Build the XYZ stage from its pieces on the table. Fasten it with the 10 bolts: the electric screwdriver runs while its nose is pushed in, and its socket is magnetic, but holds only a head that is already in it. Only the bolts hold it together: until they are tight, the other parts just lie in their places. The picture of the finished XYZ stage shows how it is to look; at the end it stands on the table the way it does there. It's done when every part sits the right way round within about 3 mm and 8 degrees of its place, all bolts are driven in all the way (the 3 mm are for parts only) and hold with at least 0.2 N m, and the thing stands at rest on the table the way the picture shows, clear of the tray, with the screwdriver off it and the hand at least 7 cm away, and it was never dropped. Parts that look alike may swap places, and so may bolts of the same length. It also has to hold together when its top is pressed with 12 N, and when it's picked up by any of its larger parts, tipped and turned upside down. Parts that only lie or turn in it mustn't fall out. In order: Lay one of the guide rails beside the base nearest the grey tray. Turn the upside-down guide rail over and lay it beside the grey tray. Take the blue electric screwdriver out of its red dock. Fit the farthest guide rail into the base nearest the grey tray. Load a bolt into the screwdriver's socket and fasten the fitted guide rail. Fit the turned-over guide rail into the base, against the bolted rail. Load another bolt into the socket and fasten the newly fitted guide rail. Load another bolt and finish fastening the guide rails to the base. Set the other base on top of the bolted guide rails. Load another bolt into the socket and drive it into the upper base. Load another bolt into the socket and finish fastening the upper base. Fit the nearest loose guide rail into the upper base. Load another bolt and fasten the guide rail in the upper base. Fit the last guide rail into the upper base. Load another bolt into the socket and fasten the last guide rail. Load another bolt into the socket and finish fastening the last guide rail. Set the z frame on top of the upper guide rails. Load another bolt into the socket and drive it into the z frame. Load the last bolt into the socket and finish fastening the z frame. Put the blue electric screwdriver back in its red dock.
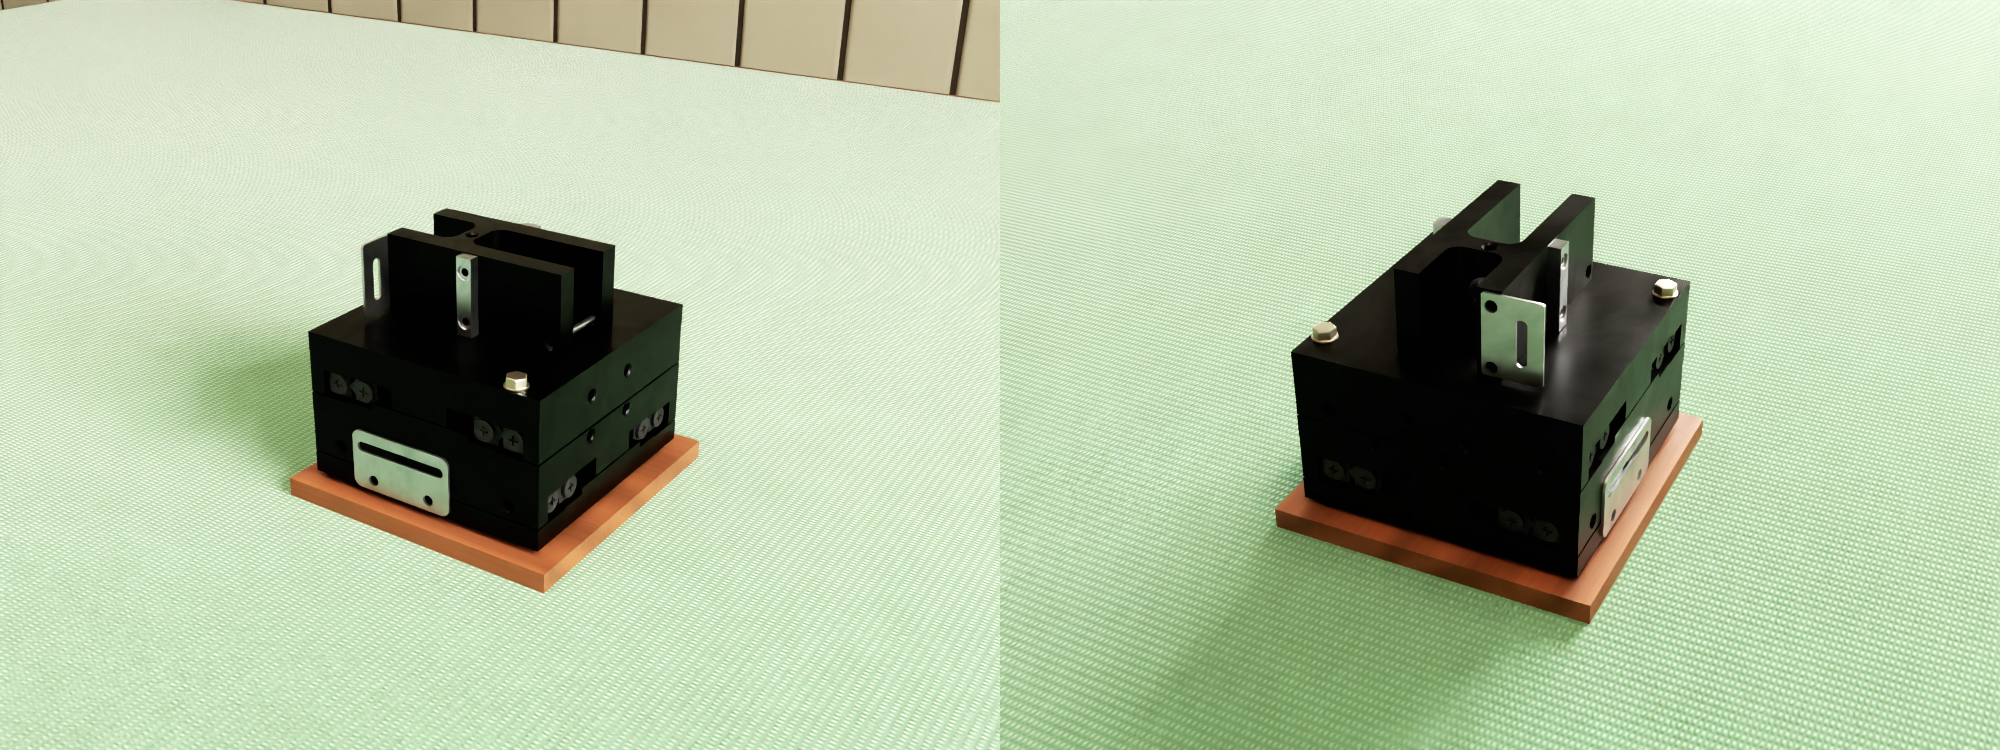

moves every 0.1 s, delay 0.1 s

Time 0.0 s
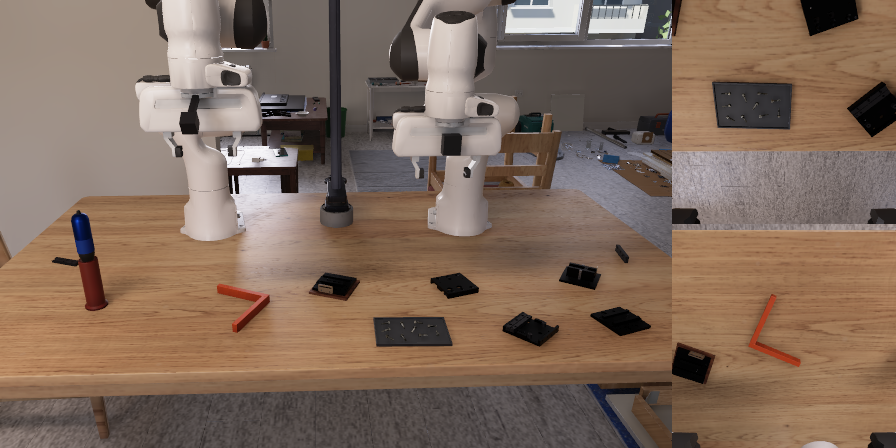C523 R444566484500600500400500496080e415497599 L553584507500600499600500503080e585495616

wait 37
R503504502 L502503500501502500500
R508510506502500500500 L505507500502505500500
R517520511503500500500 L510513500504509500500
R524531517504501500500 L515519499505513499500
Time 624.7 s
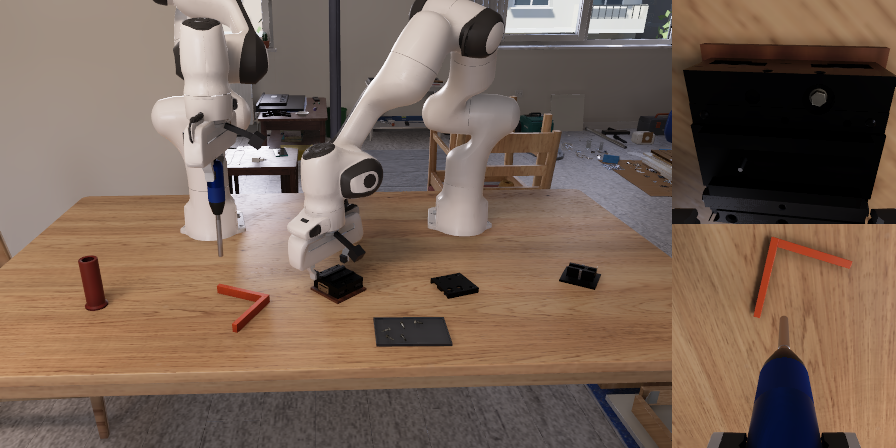C523 R440586517500600500487500401035e410495626 L496649537507599508428510431080e566517575

L498488493500495500460
L503491490500488500460
L509496486499479500460
L513499483499471500460
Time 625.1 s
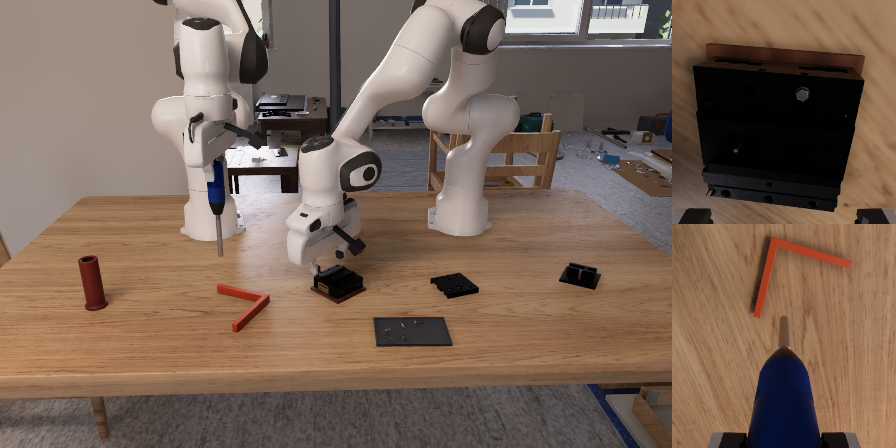C523 R440586517500600500487500401035e410495626 L496644534506599508434510425060e567515576

L516500481499467501464
L518502481498466501500
L519502481498466500500
L518502480499466500500
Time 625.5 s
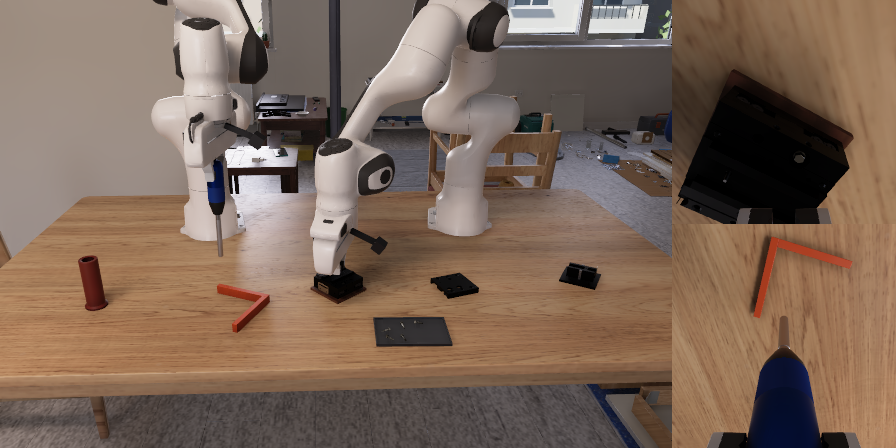C523 R440586517500600500487500401035e410495626 L503645526501600508476508403010e569515576

L518501480498466500500
L518502481498466499500
L518502481498467499500
L518502480499466499500
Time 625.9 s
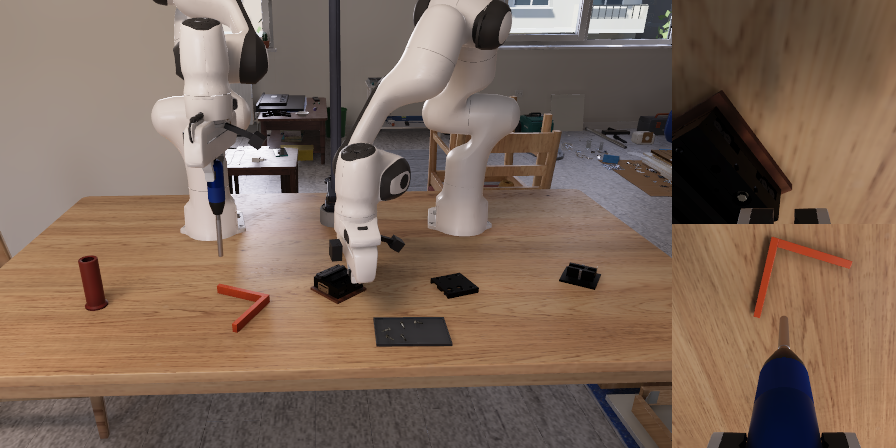C523 R440586517500600500487500401035e410495626 L511645517498600506528506404010e569514576

L518502480499466499500
L518502480498466499500
L519502480498466499500
L518500480499467499500
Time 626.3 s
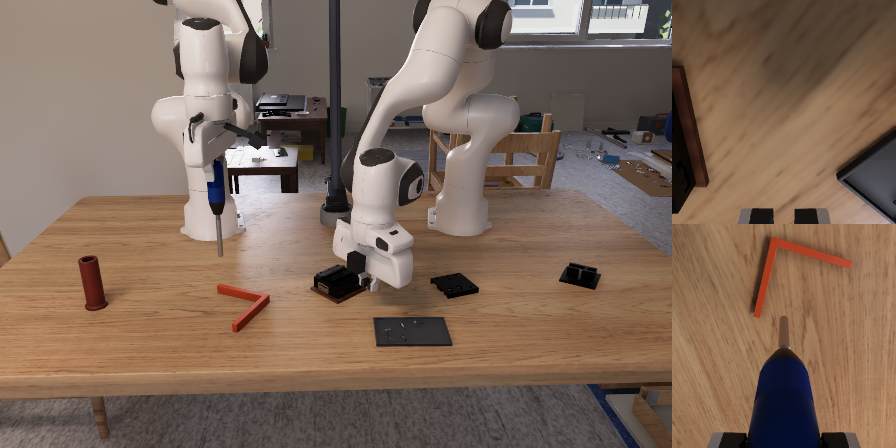C523 R440586517500600500487500401035e410495626 L519646509496600503572504431010e569515575

L518500481499467499500
L519500481499466498500
L518501481500466498500
L518501480500466498500
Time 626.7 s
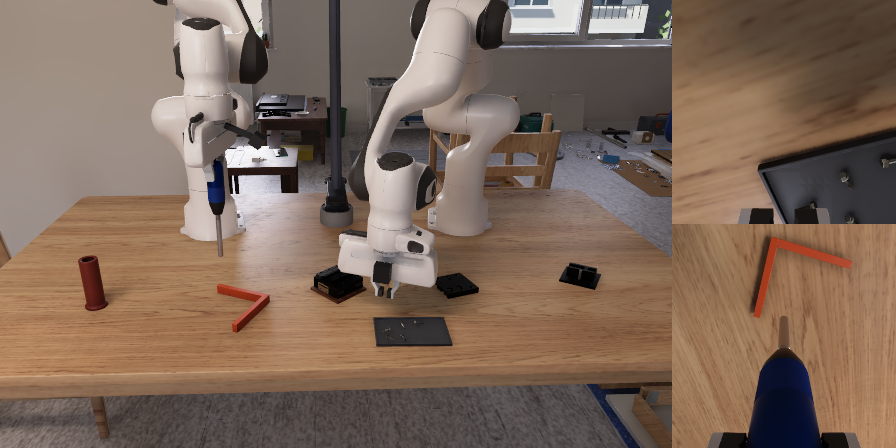C523 R440586517500600500487500401035e410495626 L527646500497600500597503476010e568516575

L517505482500469498500
L514508485500475499500
L510513491500483499500
L506515495499491499500
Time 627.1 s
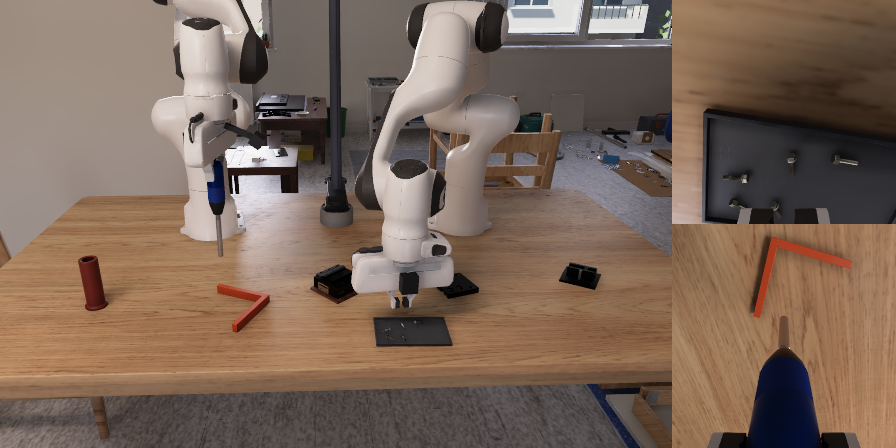C523 R440586517500600500487500401035e410495626 L534648493499600500598501522010e566519572

L501512498
L500506499
L500502500
hold
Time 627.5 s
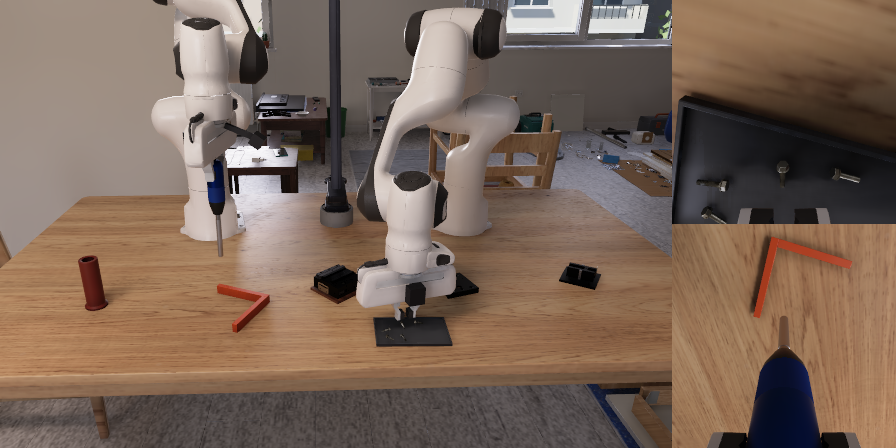C523 R440586517500600500487500401035e410495626 L535653491500600499595500530010e565522570

hold
hold
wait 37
L499501500
L499503500500501500500
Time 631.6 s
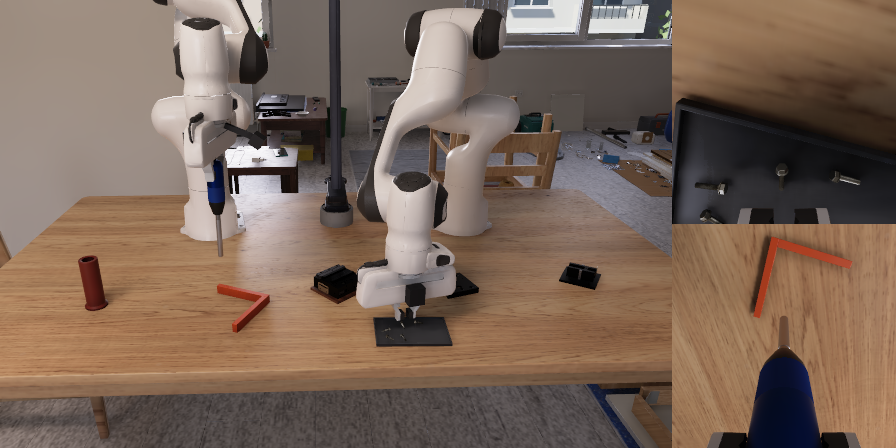C523 R440586517500600500487500401035e410495626 L535653491500600499596500529010e565522570

L500505500
L500506500500502500500
L500506499
L500506499500502500500
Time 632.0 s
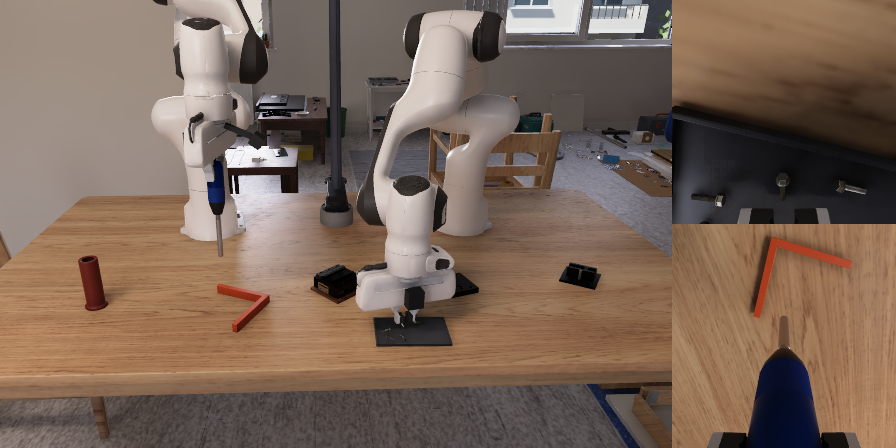C523 R440586517500600500487500401035e410495626 L535655491500600499596500527010e564523569

L501506500
L500505501500501500500
L499504500
L499503500
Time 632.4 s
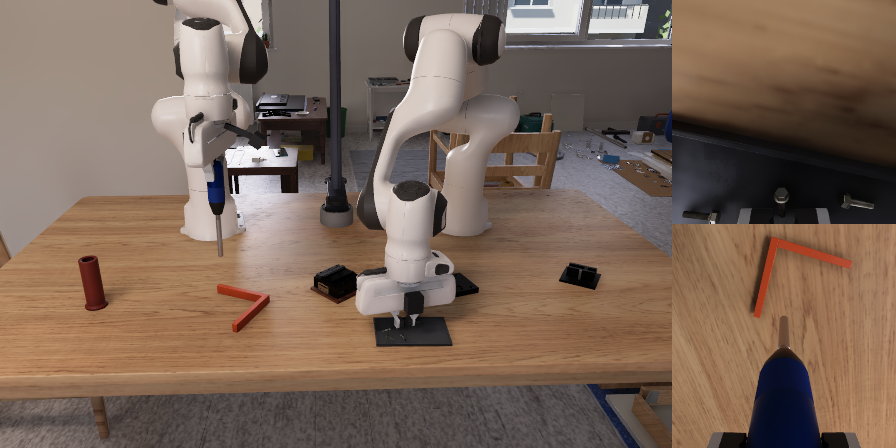C523 R440586517500600500487500401035e410495626 L535658491500600499597500526010e564525567

L500502500
hold
L500501499
hold
L500501500
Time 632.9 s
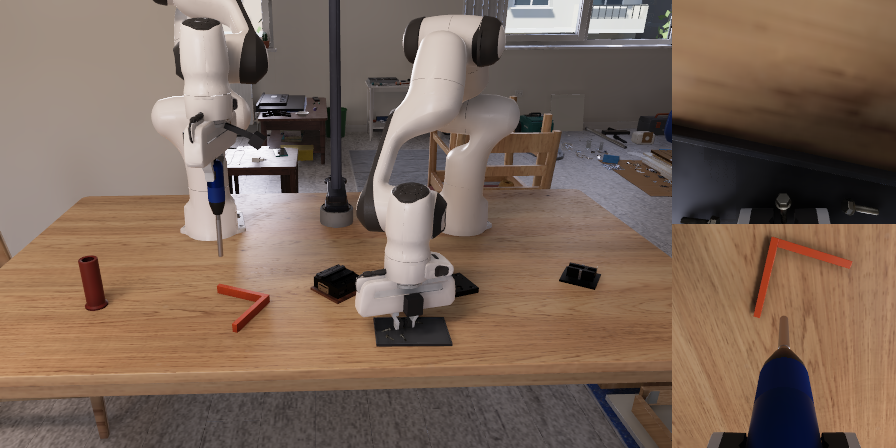C523 R440586517500600500487500401035e410495626 L535659491500600499597500526010e564525567

hold
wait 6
L500500500500501500497
hold
L501500500500500500500
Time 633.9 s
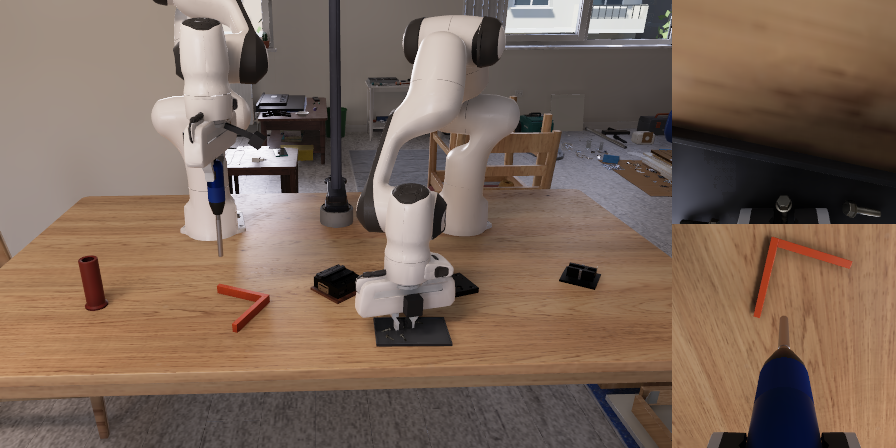C523 R440586517500600500487500401035e410495626 L535659491500600499597500525007e564526567

L500500500500500500497
L500500500
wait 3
L500500500500500500508
hold
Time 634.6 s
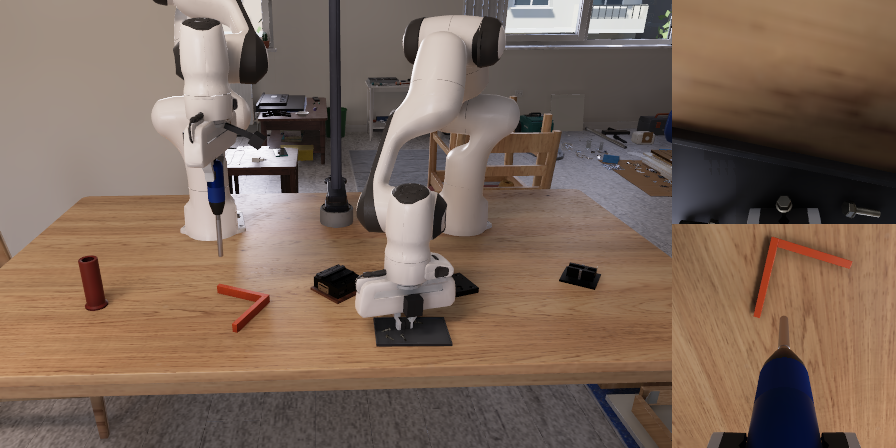C523 R440586517500600500487500401035e410495626 L535659491500600499597500525002e564526567

hold
hold
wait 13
R506497502 L500497500
R515496504 L500494500
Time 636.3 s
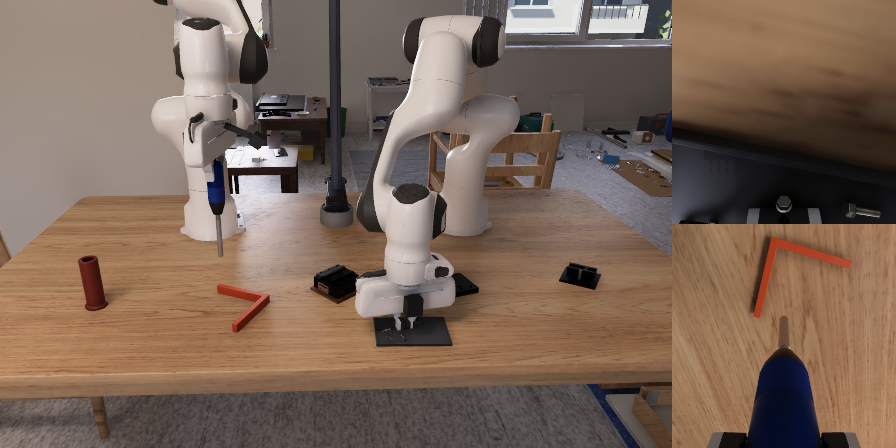C523 R440586517500600500487500401035e410495626 L535659491500600499597500525002e564526567

R529494507500500500500 L500488502502498501500
R542493509 L499483505505496502500
R550491510 L496481511510490504500
R552491511500500499500 L494485520516484506500
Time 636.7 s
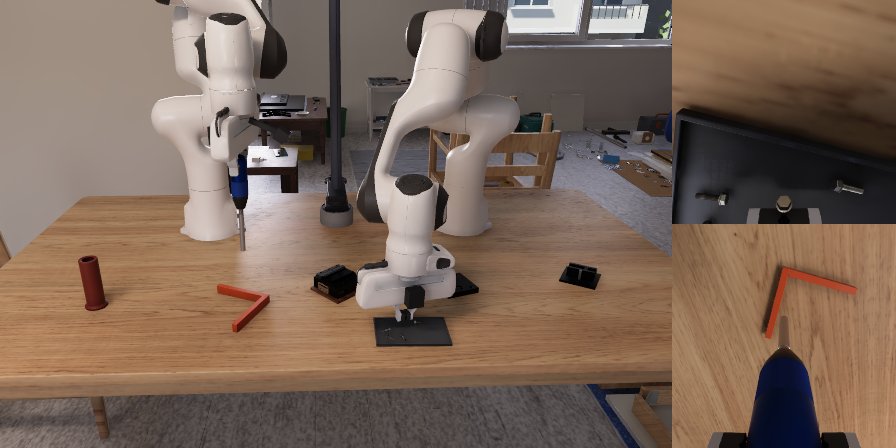C523 R454584520500600500486500401035e411495627 L535653493498600504596501529002e566523569

R553491511 L493487526520479509500
R553491511 L493487528522477512500
R553491510 L492486529522477515500
R552492510500499499500 L492485529521477517500
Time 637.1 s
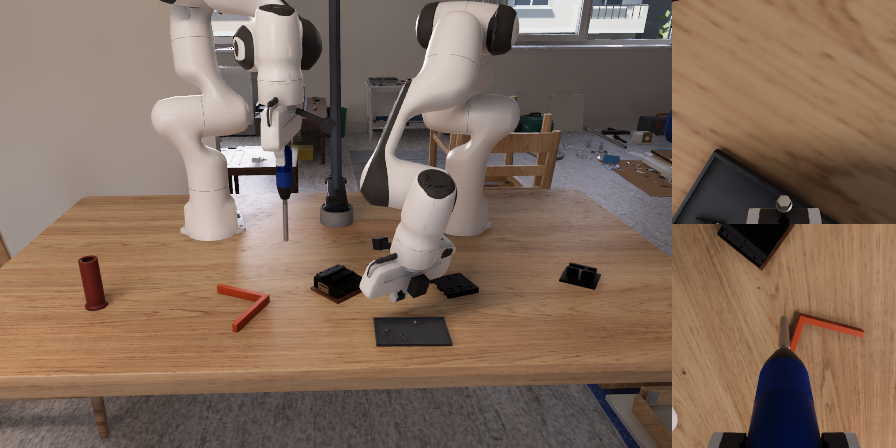C523 R477580525500600500486500401035e414495623 L532648504479594528581501558002e571519570

R552491510 L492485528520476519500
R552490511 L491486527518476520500
R552489512500500499500 L491487526516477522500
R551490512 L490487525514477523500
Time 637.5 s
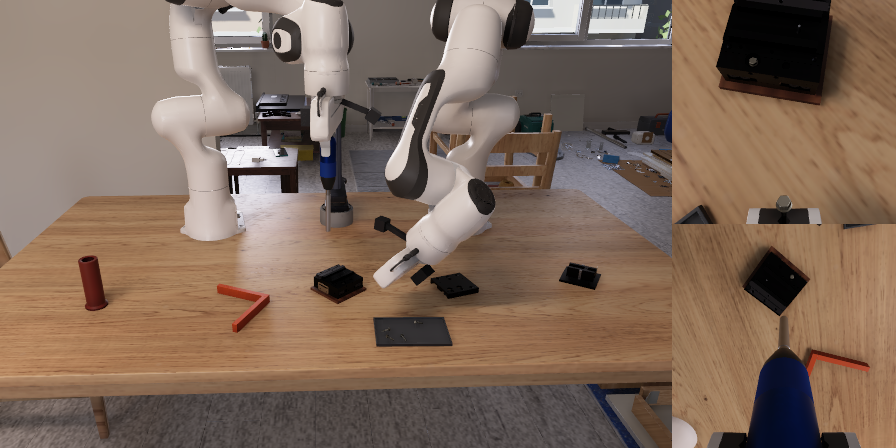C523 R499576530501600500486500401035e419495617 L528642516444574536556502583002e580515572

R548492511500500498500 L491487525512477525500
R542496510 L491487525511478526500
R529502506 L492487524509478527500e513499501
R516510503 L492486523506478528500
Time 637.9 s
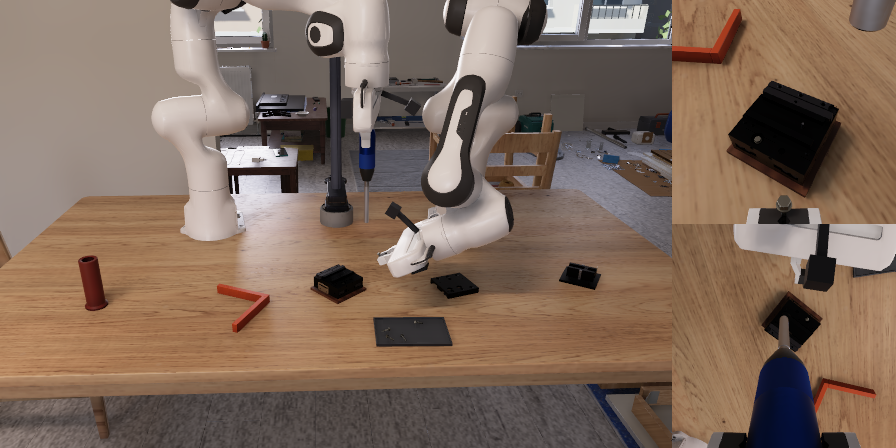C523 R518574534502600500486500401035e425496609 L524636526412542522525501597002e587512574

R506512500 L494487519504481525500
R501510500 L496490515503485520500
R500505499 L498494510501491513500
L500498505500496507500
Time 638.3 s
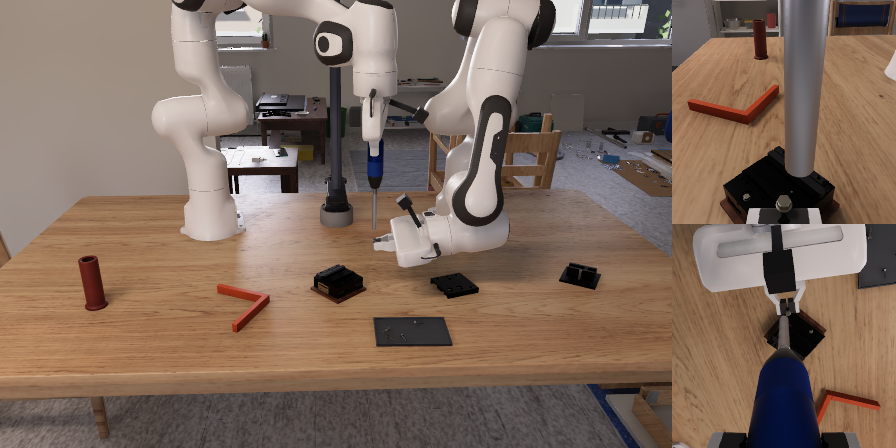C523 R521579535503600500486500401035e427497606 L521631534401511499499500600002e592513573

hold
L500500501
hold
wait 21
R500501500
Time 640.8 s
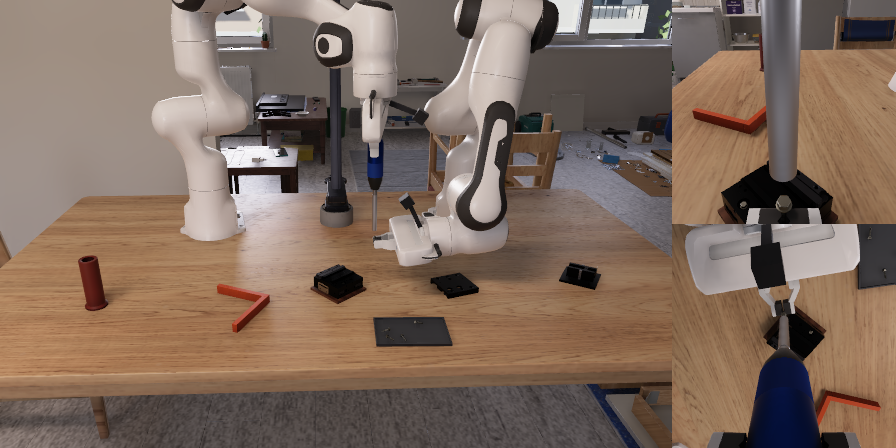C523 R521579535503600500486500401035e427497605 L521631535400507497497501600002e593514572

R501503501
R501505501
R501505500
R500504500
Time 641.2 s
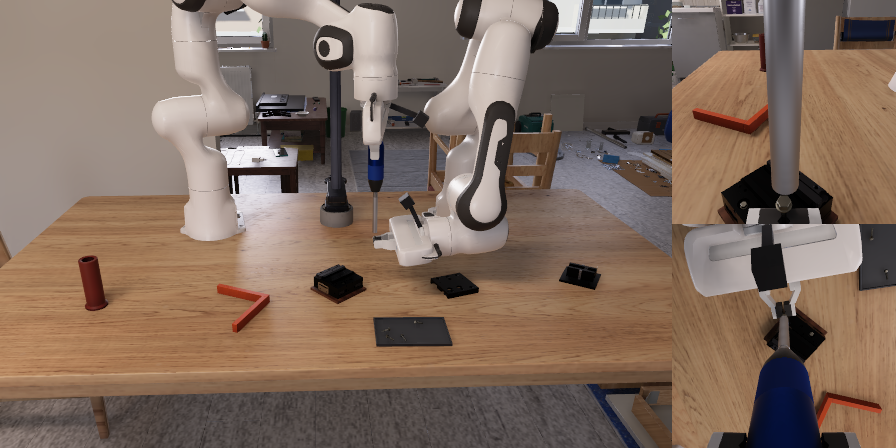C523 R522581535503600500486500401035e427497605 L521631535400507497497501600002e593514572

R499503500
R500503500
R500502500
R500501500
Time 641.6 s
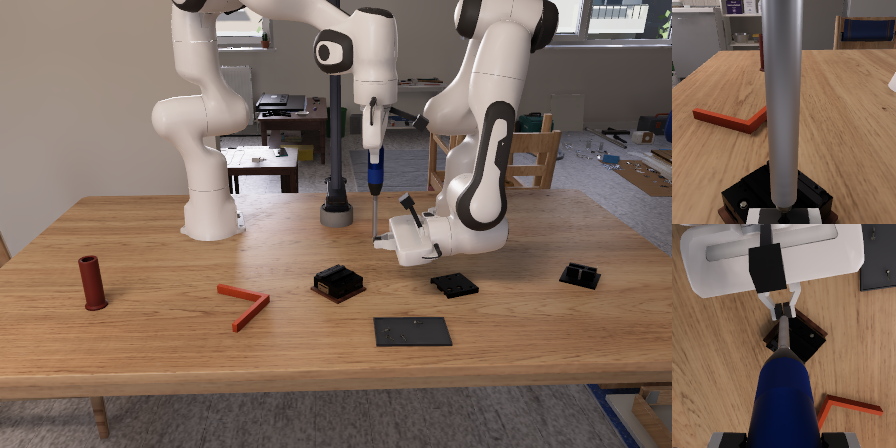C523 R522583535503600500486500401035e428498604 L521631535400507497497501600002e593514572

R499500500
hold
hold
R501500499
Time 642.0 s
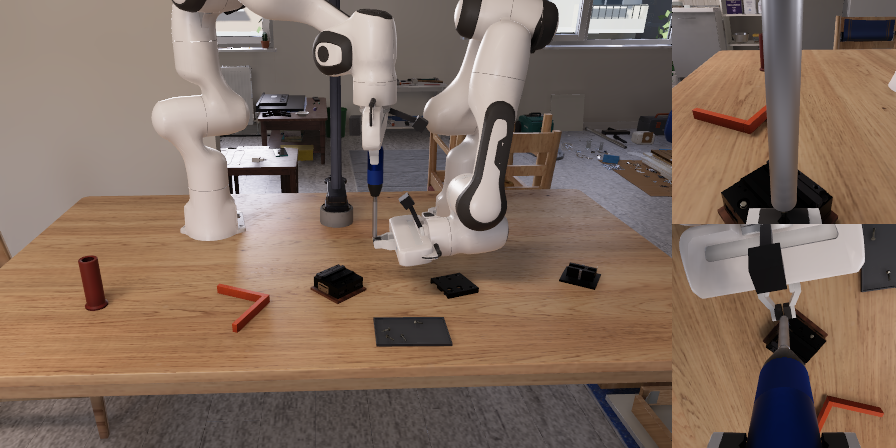C523 R521583535503600500486500401035e428498605 L521631535400507497497501600002e593514572

hold
R502500500
L500499500
R501500501
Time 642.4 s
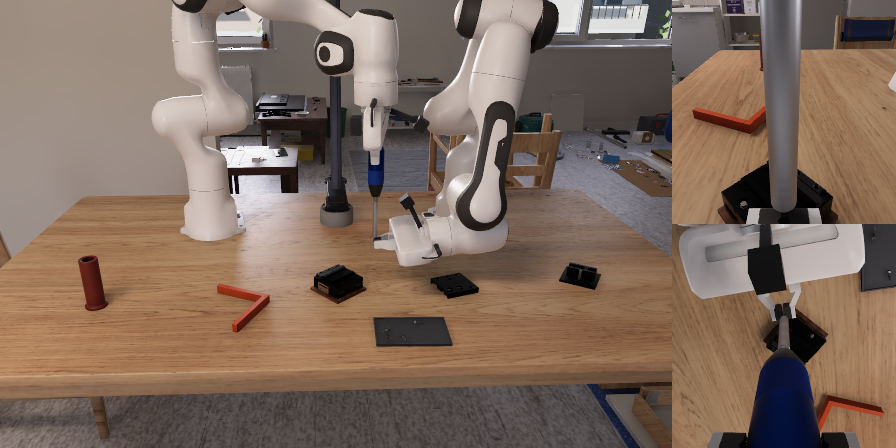C523 R522583535502600500486500401035e428498604 L521631535400508497497501600002e593514572

R500500501
R500500502
R499500501
R499501501
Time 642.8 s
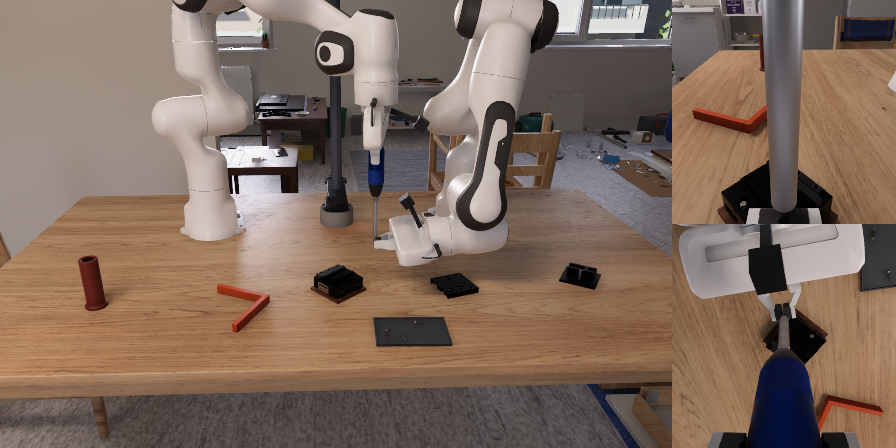C523 R522583535502600499486500401035e428498604 L521631535400507497497501600002e593514572

R500502499
R500503499
R500504499500500500500
R499505500
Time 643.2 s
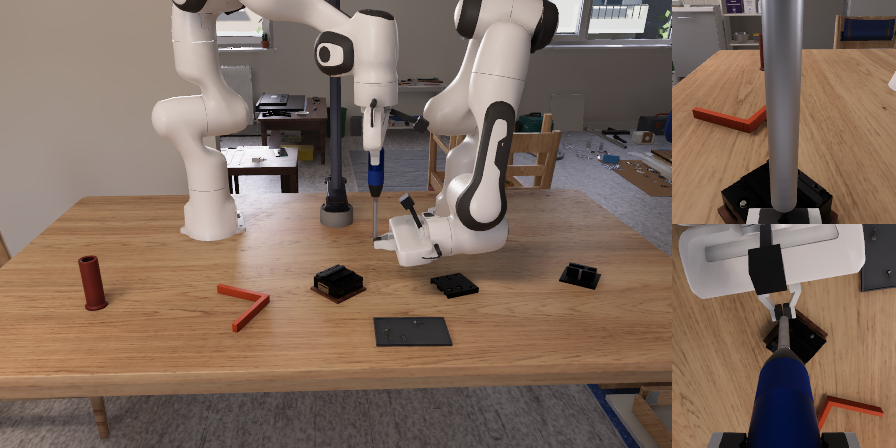C523 R522583535503600500486500401035e428498604 L521631535400508497497501600002e593514572

R499505500
R499505500
hold
hold
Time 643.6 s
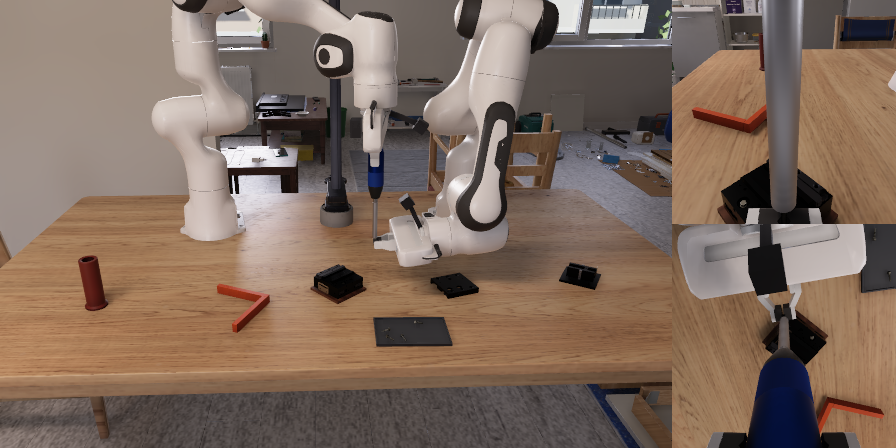C523 R522584535503600500487500401034e428498604 L521631535400507497497501600003e593514572

R500501500
R500499500
R500499500
R500499500
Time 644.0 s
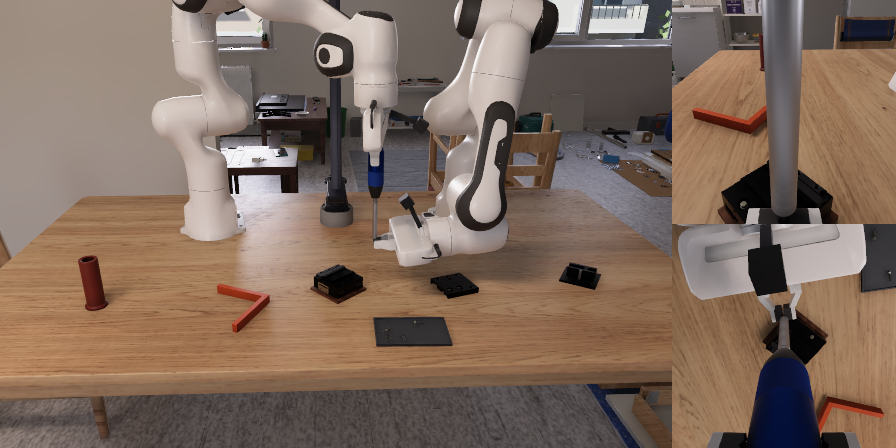C523 R522584535503600500486500401035e428498604 L521631535400508497497501600002e593514572

hold
hold
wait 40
L500500500500500500514
L500500500500500500510
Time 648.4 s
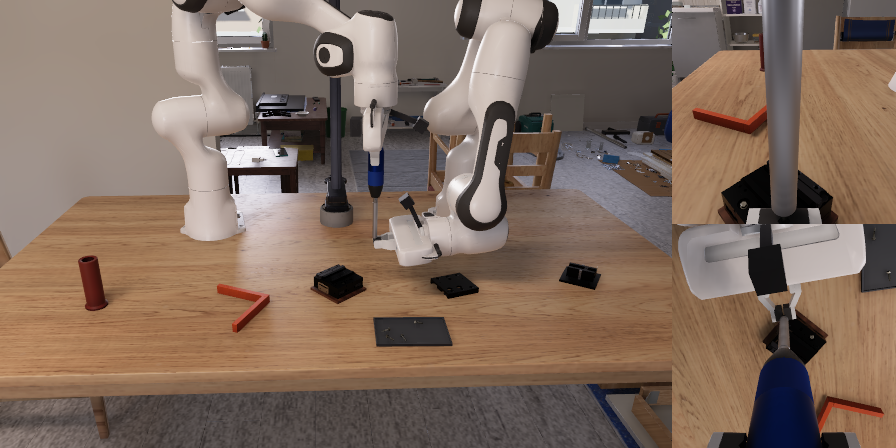C523 R522583535503600500486500401035e428498604 L521631535400507497497501600002e593514572

hold
hold
hold
hold
hold
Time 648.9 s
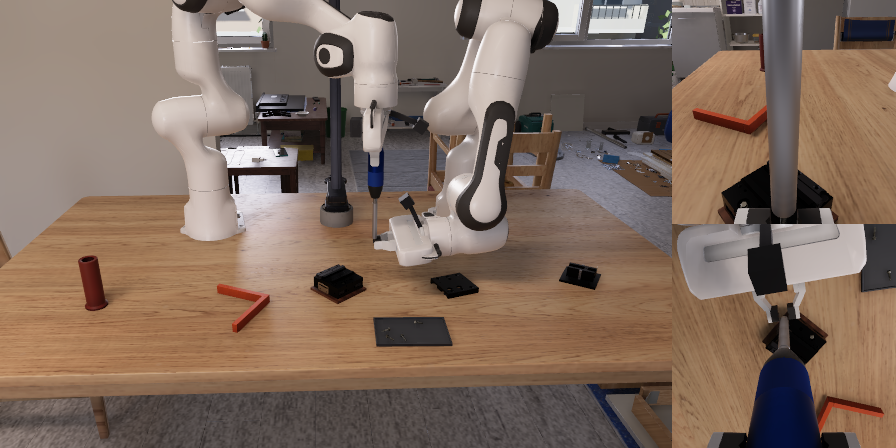C523 R522584535503600499486500401035e428498604 L521631535400507497497501600012e593514572

hold
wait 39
R500497500 L500501500
R500494500
R500489500 L500503501
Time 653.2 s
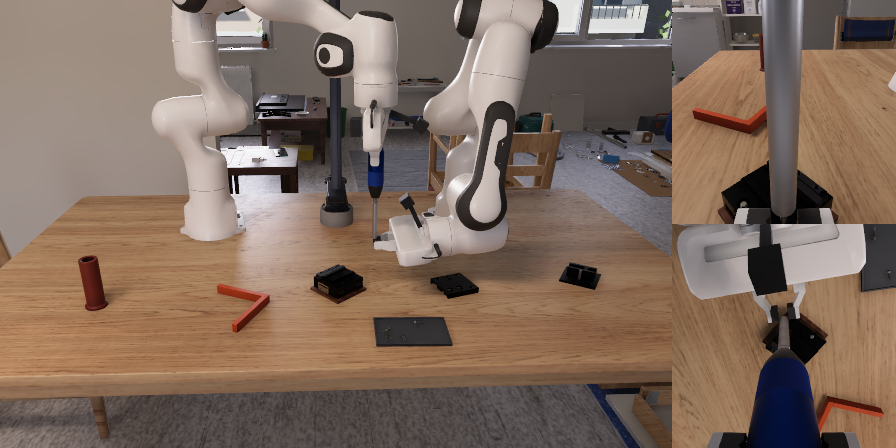C523 R522584535503600499486500401035e428498604 L521631535400507497497501600012e593514572

R499485499 L500504500
R495488499 L500505499501500498500
R488496499 L499504497500500494488
R477509499501500500500 L496505494500500489500
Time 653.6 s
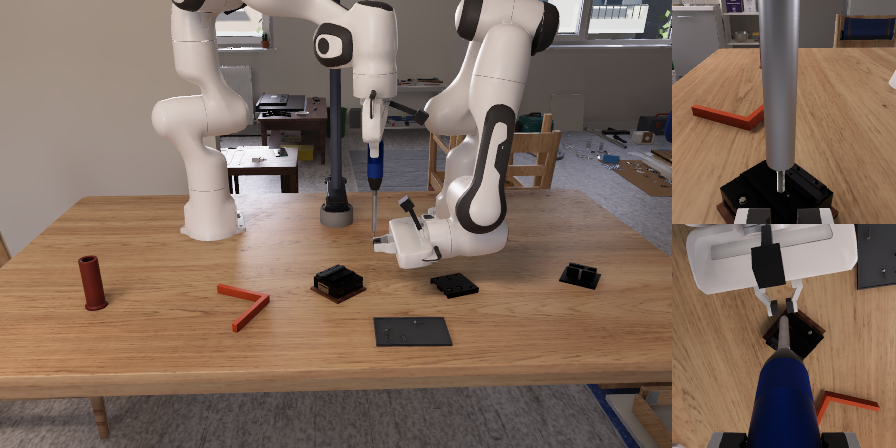C523 R521579535503600499486500401035e427497606 L521633535400509497497500600012e593515571

R465522498502500500500 L494506491500500485500
R460530498502500500500 L494505491501500485500
R461531498502500500500 L495504493500499488500
R468527499 L497503497500499492500
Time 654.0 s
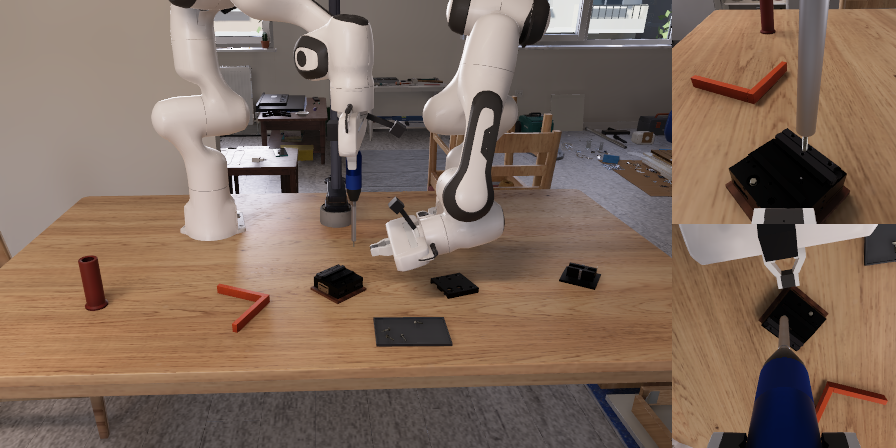C523 R508587534503600502487502401035e423496610 L519635531404526497497500600000e588512575

R478522500501501500500
R490515501
R497511501
R500505501
